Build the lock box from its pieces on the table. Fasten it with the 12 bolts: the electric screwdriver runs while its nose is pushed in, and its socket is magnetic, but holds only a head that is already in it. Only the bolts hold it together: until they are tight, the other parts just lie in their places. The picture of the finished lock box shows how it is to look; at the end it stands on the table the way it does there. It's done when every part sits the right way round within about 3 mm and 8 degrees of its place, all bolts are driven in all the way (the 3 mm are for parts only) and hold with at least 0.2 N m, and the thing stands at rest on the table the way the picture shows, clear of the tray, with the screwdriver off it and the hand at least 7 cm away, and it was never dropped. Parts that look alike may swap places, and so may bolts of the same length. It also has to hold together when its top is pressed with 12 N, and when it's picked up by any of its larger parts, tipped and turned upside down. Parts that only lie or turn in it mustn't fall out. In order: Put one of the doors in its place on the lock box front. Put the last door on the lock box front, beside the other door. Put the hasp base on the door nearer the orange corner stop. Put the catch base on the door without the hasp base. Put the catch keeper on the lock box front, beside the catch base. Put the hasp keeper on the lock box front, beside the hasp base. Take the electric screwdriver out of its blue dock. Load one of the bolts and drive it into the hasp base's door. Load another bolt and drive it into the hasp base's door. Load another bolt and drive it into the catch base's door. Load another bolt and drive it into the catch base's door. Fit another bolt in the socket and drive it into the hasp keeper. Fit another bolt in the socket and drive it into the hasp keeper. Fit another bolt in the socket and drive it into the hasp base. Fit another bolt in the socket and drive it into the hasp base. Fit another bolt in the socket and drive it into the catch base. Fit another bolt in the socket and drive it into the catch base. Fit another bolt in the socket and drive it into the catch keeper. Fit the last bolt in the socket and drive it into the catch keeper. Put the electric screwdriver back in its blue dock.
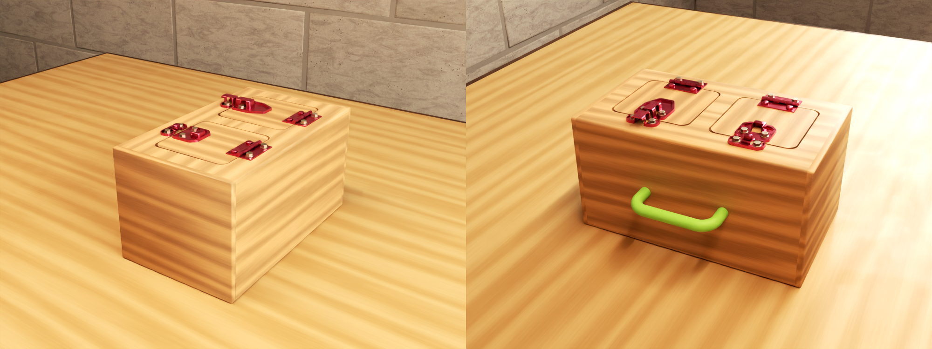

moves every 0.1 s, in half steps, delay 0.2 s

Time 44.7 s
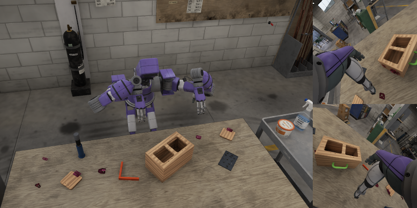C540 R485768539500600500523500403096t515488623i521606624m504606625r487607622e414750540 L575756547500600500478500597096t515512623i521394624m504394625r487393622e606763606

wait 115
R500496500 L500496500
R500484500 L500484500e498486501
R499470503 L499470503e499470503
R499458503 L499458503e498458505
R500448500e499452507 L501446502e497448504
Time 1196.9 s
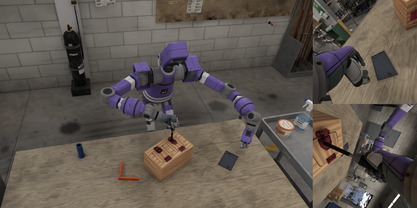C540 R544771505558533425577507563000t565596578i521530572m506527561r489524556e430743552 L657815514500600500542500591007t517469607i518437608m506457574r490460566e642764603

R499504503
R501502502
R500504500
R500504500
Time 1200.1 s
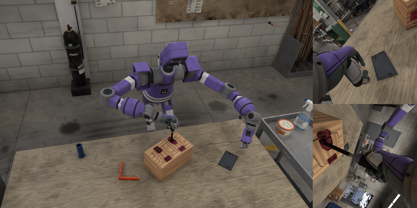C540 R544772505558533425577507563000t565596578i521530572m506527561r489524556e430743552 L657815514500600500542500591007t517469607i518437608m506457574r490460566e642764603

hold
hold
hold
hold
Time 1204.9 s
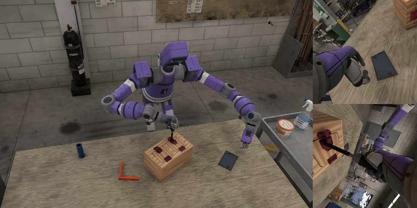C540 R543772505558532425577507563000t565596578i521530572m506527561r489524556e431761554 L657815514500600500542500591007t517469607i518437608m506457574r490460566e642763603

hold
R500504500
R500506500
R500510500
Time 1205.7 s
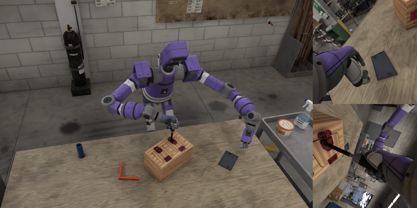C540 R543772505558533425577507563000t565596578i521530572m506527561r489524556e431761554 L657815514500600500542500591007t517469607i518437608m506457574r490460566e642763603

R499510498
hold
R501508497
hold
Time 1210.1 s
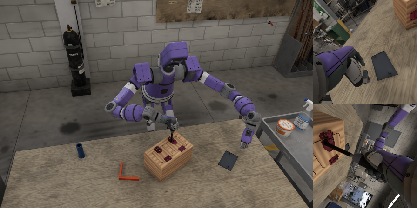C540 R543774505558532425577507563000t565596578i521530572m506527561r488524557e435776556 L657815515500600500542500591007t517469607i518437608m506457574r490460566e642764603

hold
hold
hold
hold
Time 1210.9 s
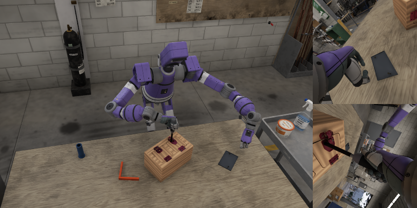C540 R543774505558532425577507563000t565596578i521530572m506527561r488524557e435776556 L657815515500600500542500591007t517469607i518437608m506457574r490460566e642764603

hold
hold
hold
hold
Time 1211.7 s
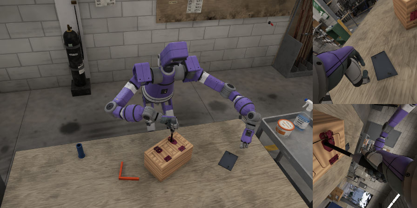C540 R543774505558532425577507563000t565596578i521530572m506527561r488524557e435776556 L657815515500600500542500591007t517469607i518437608m506457574r490460566e642764603

hold
hold
hold
hold
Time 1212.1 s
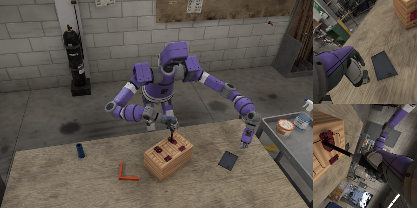C540 R543774505558532425577507563000t565596578i521530572m506527561r488524557e435776556 L657815515500600500542500591007t517469607i518437608m506457574r490460566e642764603

hold
hold
hold
hold
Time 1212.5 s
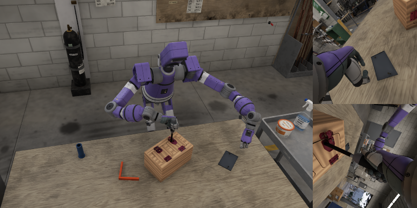C540 R543774505558532425577507563000t565596578i521530572m506527561r488524557e435776556 L657815515500600500542500591007t517469607i518437608m506457574r490460566e642764603

hold
hold
hold
hold
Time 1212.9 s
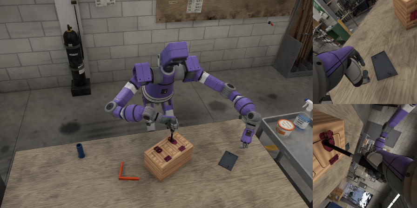C540 R543774505558532425577507563000t565596578i521530572m506527561r488524557e435776556 L657815515500600500542500591007t517469607i518437608m506457574r490460566e642764603

hold
hold
hold
hold
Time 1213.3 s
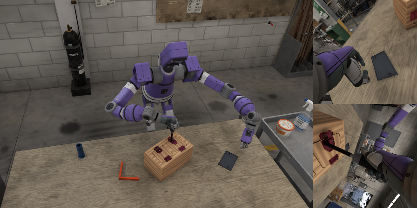C540 R543774505558532425577507563000t565596578i521530572m506527561r488524557e435776556 L657815515500600500542500591007t517469607i518437608m506457574r490460566e642764603

hold
hold
hold
hold
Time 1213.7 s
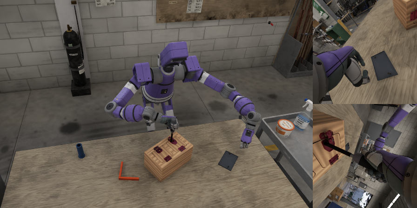C540 R543774505558532425577507563000t565596578i521530572m506527561r488524557e435776556 L657815515500600500542500591007t517469607i518437608m506457574r490460566e642764603

hold
hold
hold
hold
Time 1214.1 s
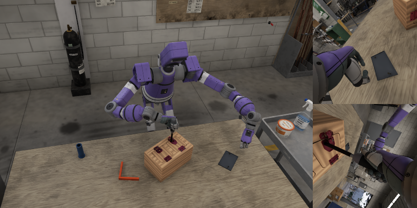C540 R543774505558532425577507563000t565596578i521530572m506527561r488524557e435776556 L657815515500600500542500591007t517469607i518437608m506457574r490460566e642764603

hold
hold
R501504497i500499495m499503498
R501500497r500502495
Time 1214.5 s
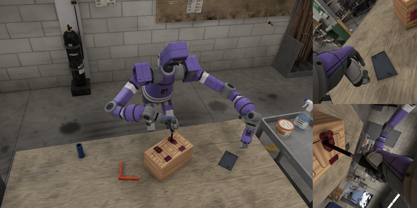C540 R543774505558532425577507563000t565596578i521530572m506527561r488524557e435776556 L657815515500600500542500591007t517469607i518437608m506457574r490460566e642764603

R499494498500500500500i500499496
R500486500r500502496
R500474500m499502498
R498460501
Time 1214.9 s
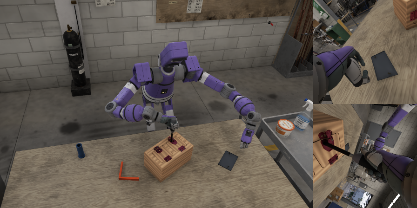C540 R543773505558533425577507563000t565596578i521530573m506527561r488524557e436775556 L657815514500600500542500591007t517469607i518437608m506457574r490460566e642764603

R498468501501500502500i500500496
R500474500
R500486500
hold
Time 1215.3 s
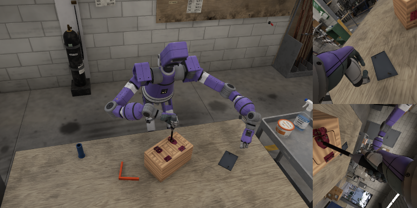C540 R543766505558532425578507563000t565596578i521530573m506527562r488524557e436773554 L657815514500600500542500591007t517469607i518437608m506457574r490460566e642764603

hold
hold
hold
hold
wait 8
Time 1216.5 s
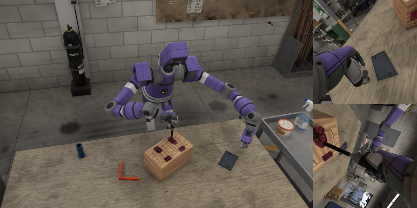C540 R543765505558532425578507563000t565596578i521530573m506527562r488524557e436772554 L657815514500600500542500591007t517469607i518437608m506457574r490460566e642764603

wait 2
R501498502
R500494500 L503504505
R500490500 L503508512500498500500
R497486499500504500500 L507514521500496500500
R494482496500510500500 L510522531500494500500
R491478491501516502500 L514530544500494500500
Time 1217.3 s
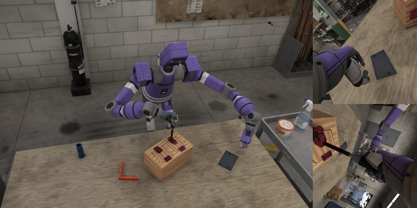C540 R543764505557532424578507562000t565596578i521530573m506527562r488524557e436772554 L658817517500600500541500591007t517469607i518437608m506457574r490460566e643764605

R488476488501522502500 L517534550500494500500
R483478483500530500500 L518532549500492500500
R482480480500536500500 L515528542500494500500
R482480480500538500500 L511520533500496500500
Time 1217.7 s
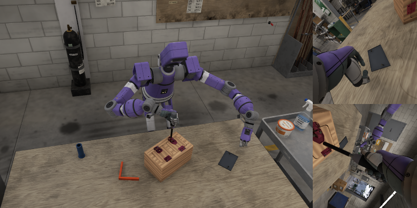C540 R540759502544532416587507548000t565596578i521530573m506527562r488524557e436770553 L661824527501600500536499593007t517469607i518437608m506457574r490460566e646766616

R482480480502536499500 L505512520
R482480480502534499500 L502508510501498502500
R486484484500528500500
R491488491501520502500 L500500500500500500500
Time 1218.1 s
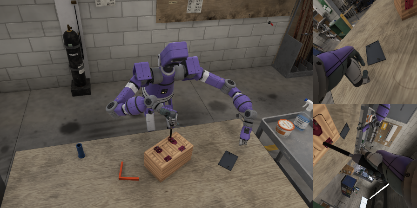C540 R535755497520532408597506523000t565596578i521530573m506527562r488524557e440770550 L662827531500600500534500594007t517469607i518437608m506457574r490460566e647767621

R495492494501512502500
R496496497500506500500 L501500502
hold
hold
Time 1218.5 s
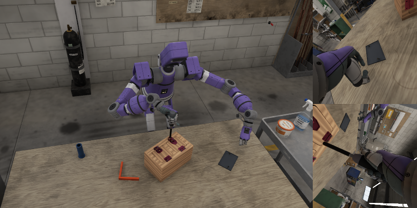C540 R533753495510532406599507513000t565596578i521530573m506527562r488524557e443770549 L663827532500600500534500594007t517469607i518437608m506457574r490460566e647767621

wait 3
B500502498
B499507490
B499514478
B499522467
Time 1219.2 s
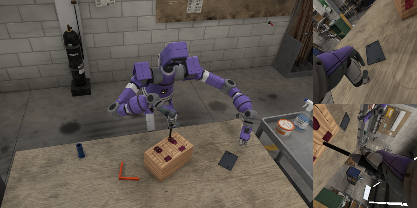C540 R532753495509532406599507512000t565596578i521530573m506527562r488524557e443770550 L662827530500600500535499594007t517469607i518437608m506457574r490460566e648767620

B499527460
B498531455
B498532453
B498530456
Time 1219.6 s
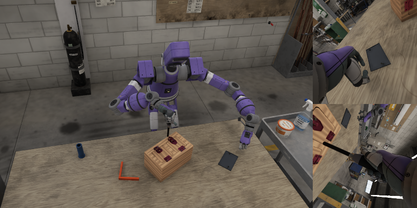C540 R526753498498532405600507500000t565596578i521530573m506527562r488524557e443770563 L659827518500600500545499589007t517469607i518437608m506457574r490460566e656767609

B499527460
B499521468
B499513480
hold
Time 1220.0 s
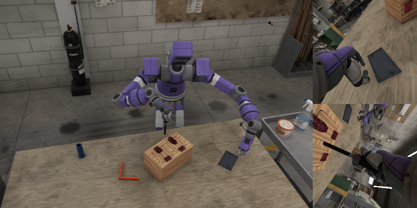C540 R521753503487532406599507488000t565596578i521530573m506527562r488524557e446770577 L655827507500600500556500583007t517469607i518437608m506457574r490460566e662767597

hold
hold
hold
hold
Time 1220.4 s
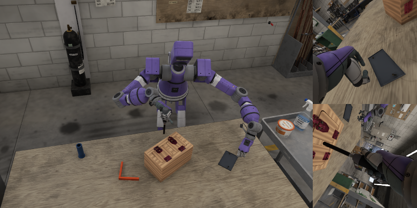C540 R519753503486532406599507487000t565596578i521530573m506527562r488524557e446770578 L654827505500600500557500582007t517469607i518437608m506457574r490460566e663767595

hold
hold
R500500500502500499500
hold
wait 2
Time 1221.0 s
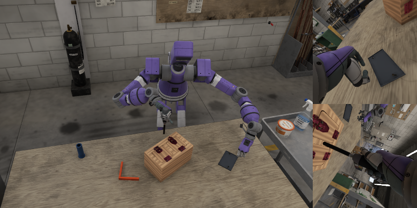C540 R520753503486532406599507487000t565596578i521530573m506527562r488524557e446771578 L654827505500600500557500582007t517469607i518437608m506457574r490460566e663767595

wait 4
Lt500500501i499499502
Lt501507509i498491511
Lt501523517i497475517
Lt499536516i497465513
Lt500535508i500471505
Lt497522500i501483499
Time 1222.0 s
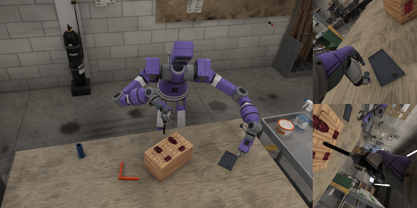C540 R520753503486532406599507487000t565596578i521530573m506527562r488524557e446771578 L654827505500600500557500582030t518483620i515420623m506456574r490460566e663767595

Li501493498
Lt498503499
hold
hold
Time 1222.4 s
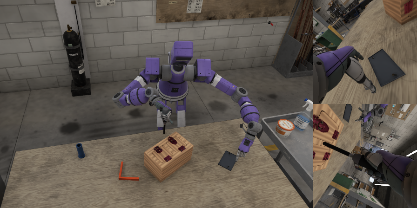C540 R520753503486532406599507487000t565596578i521530573m506527562r488524557e446771578 L654827505500600500557500582069t516511623i515397625m506456574r490460566e663767595

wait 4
Lt500499500i500501500
L499502503500494500500t500493501i500506500
L498502505500486500500t500489501i500510500
L498504510500476500500t500485501
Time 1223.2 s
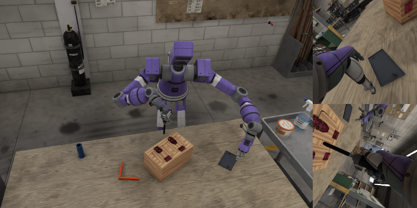C540 R520753503486532406599507487000t565596578i521530573m506527562r488524557e446771578 L654827505500600500555500583066t515510624i515402626m506456574r490460566e663767596

L494506511500468500500t500487500i500509499
L495508513500464500500t499488500i499511500
L495508513500464500500t500487500i500512500
L495506513500464500500t500488500i500512500
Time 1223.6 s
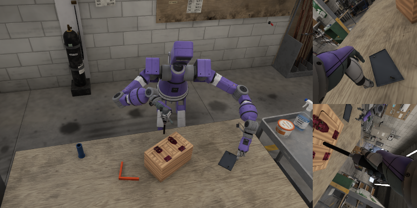C540 R520753503486532406599507487000t565596578i521530573m506527562r488524557e446771578 L653829508500600501536499593043t515493624i515415625m506456574r490460566e666765601

L493508514500464500500t500489500i500512500
L492508512500464500500t500491500i500512500
L492508512500464500500t500491500i500512500
L492506512500464500500t500491500i500506500
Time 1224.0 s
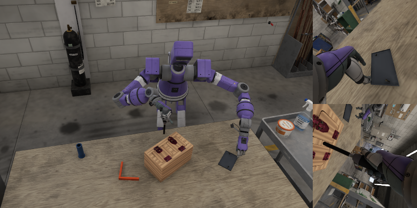C540 R520753503486532406599507487000t565596578i521530573m506527562r488524557e446771578 L652830510501600501510499600022t515480624i515430626m506456574r490460566e668763605

L493506514498462501500t500490500i500506500
L495506513500464500500t500498499i500504499
L495508513500464500500t500495498i501510497m500500498r500500498
L494508511500464500500t501491497i502513496m500500497r500500497
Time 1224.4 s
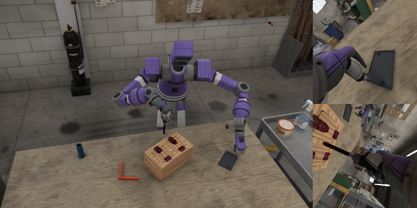C540 R520753503486532406599507487000t565596578i521530573m506527562r488524557e446771578 L651832513500600500482500598008t515470624i515438626m506456574r490460566e668764607

L494508511500462500500m500500497
L494506511500462500500m500500497r500500497e496508491
L493508514500462500500m500500497r500500497
L493506514500464500500i500501500m500500497
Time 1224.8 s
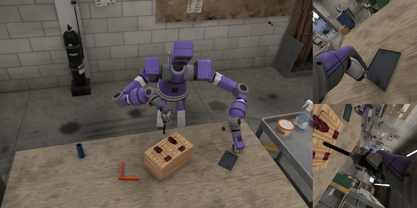C540 R520754503486532406599507487000t565596578i521530573m506527562r488524557e446771578 L650833516500600500456500590000t516463622i517450622m506456571r490459563e667766606

L493508514500464500500t500498500m500500497r500500497
L494508511500464500500t500497500m500500497
L494508511502464499500t499503502i498490503m500500506r500500506
L492508512502464499500t499504502r500501506
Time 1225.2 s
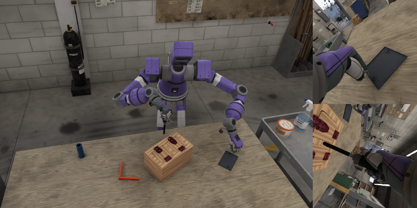C540 R520753503486532406599507487000t565596578i521530573m506527562r488524557e446771578 L649835519500600499433500574000t516462622i517450623m506456567r490459559e666769604

L493508514500464500500r500500506
L493508514500464500500
L493508514502464499500i500499500m500500501
L494508511502464499500t500501500
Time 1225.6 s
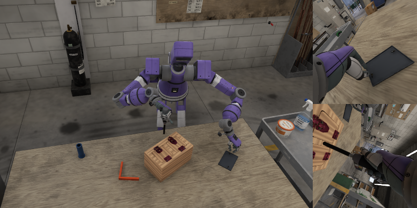C540 R520753503486532406599507487000t565596578i521530573m506527562r488524557e446771578 L647836522500600499415500553003t515466624i516440625m506456574r490460566e663774601

L494508511500464500500t500498500i500502500
L494510511500466500500i500501500e483512482
L496512511502470499500t501494499i501505499m500500499r500500499
L498514505502482499500t501490497i502510497m500500497r500500497
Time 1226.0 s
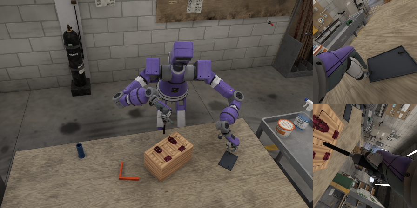C540 R520753503486532406599507487000t565596578i521530573m506527562r488524557e446771578 L646838524500600500404500529001t515465624i516441625m506456574r490460566e659778597

L498520501500492500500t501489497i502511497
L498518496m500500497r500500497
L498514490m500500497r500500497
L498508486t501493498i501506498m500500497r500500497
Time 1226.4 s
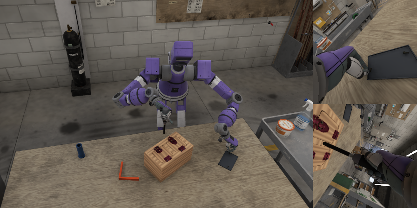C540 R520753503486532406599507487000t565596578i521530573m506527562r488524557e446771578 L646842525500600500402500520000t516458623i517447624m506456571r490460563e656780595

L496504482m500500497r500500497
L496502482i501507497m500500497r500500497
L494500483t499504501i499497501m500500506r500500506
L496494486r500501506
